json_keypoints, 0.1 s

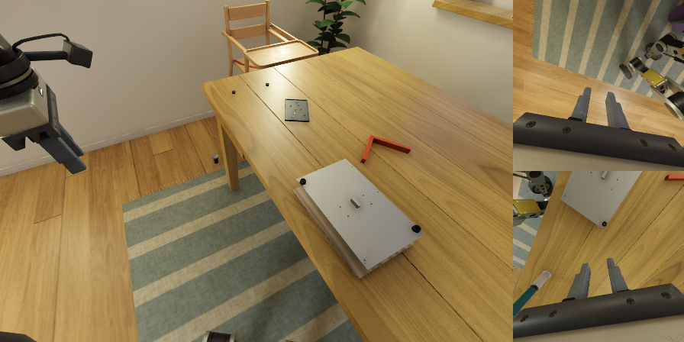R 334 -376 280, -1 0 -100, 98 -20 0, 30. L 329 318 282, 0 0 -100, -78 -62 0, 27. Base. Head 5 50. Camera 117 7 536, 64 6 -77, 10 -100 0
{"right": {"points": [334.7, -376.0, 400.4, 309.6, -371.6, 280.5, 358.6, -381.3, 280.2]}, "left": {"points": [328.3, 318.8, 402.0, 310.5, 303.7, 281.9, 347.2, 333.0, 282.0]}, "base": [0.0, 0.0, 0.000], "head": [0.096, 0.872]}

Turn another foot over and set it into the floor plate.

{"right": {"points": [333.5, -376.1, 400.4, 308.6, -371.7, 280.4, 357.6, -381.4, 280.3]}, "left": {"points": [329.5, 317.8, 402.0, 311.6, 302.7, 282.0, 348.3, 332.1, 282.0]}, "base": [-5.1, 0.2, 0.119]}
